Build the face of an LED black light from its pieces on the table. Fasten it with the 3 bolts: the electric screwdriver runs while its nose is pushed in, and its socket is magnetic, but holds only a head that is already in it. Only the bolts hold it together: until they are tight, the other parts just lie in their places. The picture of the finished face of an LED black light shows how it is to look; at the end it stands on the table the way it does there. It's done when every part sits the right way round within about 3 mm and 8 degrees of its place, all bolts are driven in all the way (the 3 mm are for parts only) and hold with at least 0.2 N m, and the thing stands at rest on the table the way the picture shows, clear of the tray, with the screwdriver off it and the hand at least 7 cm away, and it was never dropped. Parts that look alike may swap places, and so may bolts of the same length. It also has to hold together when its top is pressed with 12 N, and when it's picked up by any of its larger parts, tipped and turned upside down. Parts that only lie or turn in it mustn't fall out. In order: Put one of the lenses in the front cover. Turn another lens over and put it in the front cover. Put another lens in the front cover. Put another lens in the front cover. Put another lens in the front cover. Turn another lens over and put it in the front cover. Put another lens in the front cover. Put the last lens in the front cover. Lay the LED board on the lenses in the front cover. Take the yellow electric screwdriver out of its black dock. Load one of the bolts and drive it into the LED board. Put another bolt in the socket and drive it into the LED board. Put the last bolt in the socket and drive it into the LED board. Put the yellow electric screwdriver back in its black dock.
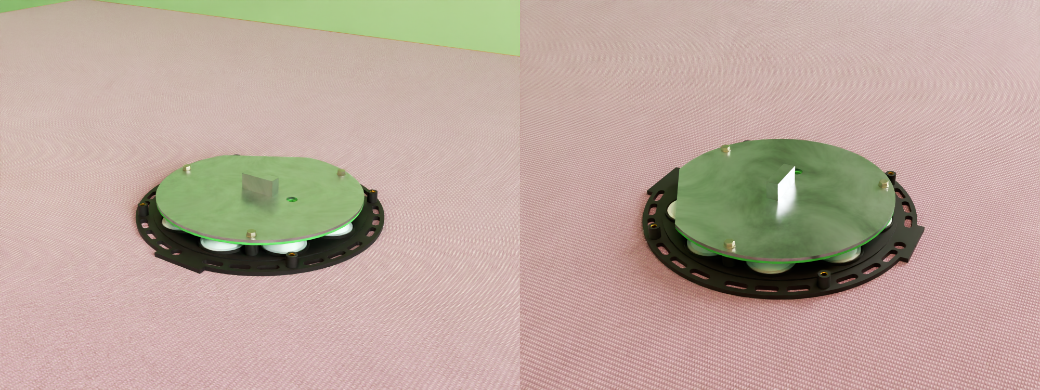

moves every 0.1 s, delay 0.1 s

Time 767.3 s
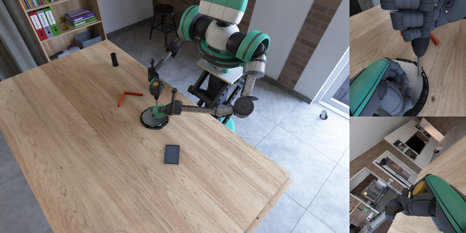C548 R488701482580491440440490421000t535564603i520538568m505537568r491533563l478532559e495715607 L479745482501587550600500497003t517466606i518440608m506457574r490460566l479461560e585693444

R500503499
hold
Rm500508493
hold
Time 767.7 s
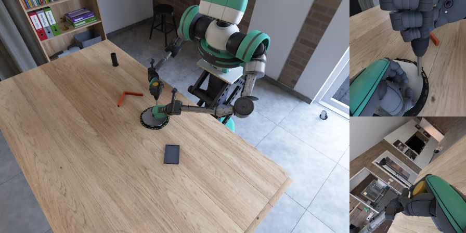C548 R488701482580491440440490421000t535564603i520538568m505537567r491533563l478532559e495715607 L479745482501587550600500497003t517466606i518440608m506457574r490460566l479461560e585693444

R500503500
Lr501500500
R500504500
hold
